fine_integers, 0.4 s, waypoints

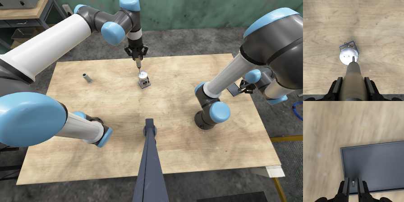R 275 -764 41, 0 1 -100, 96 27 1, 14. L 417 49 310, 1 0 -100, 0 100 0, 37. Camera -103 -4 839, 38 -2 -92, -6 -100 0
27522,-76433,4104,-18996,-24960,-163,1388,41665,4909,31016,9,31291,77,3723

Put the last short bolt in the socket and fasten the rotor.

27526,-76224,3156,-18910,-25010,-159,1689,41637,4901,30459,212,31372,7,2780
